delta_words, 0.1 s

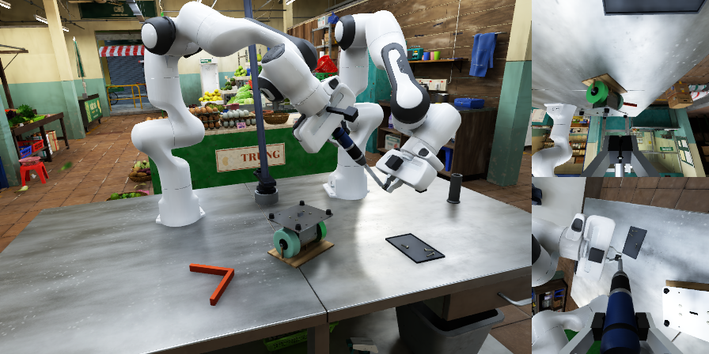R 193 182 888, 62 77 16, -62 61 -49, 31. L 343 350 928, -66 73 -17, 25 1 -97, 3. Camera 541, -1 31 95, 100 5 0

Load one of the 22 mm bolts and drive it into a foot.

R up 1 tipaway 0 close 31 L left 3 up 2 tipaway 0 close 3
